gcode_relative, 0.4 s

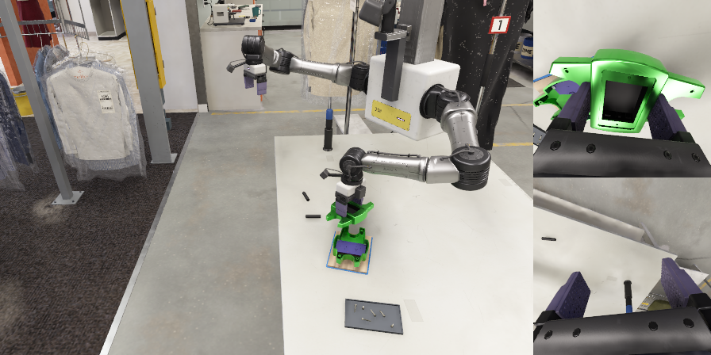R 518 -343 365, 0 0 -100, 0 -100 0, 94. L 494 244 104, 0 0 -100, -98 -20 0, 73. Base. Camera 1278 1079 878, -42 -75 -50, -86 50 -3

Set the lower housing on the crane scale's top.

T2 G91 G1 X52.1 Y64.5 Z3.5 A0.2 B-0.1 C24.3 S65.4
